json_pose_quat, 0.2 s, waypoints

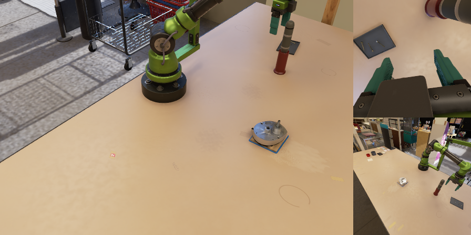R 208 467 144, 2 -1 -100, -2 -100 1, 80. Camera 749 -820 841, -48 57 -66, 77 64 0
{"arm": {"position": [0.208, 0.467, 0.144], "rotation": [0.003, 1.000, -0.010, 0.009], "gripper": 0.080}}

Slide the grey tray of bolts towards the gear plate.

{"arm": {"position": [0.230, 0.507, 0.138], "rotation": [0.002, 0.997, 0.081, 0.003]}}
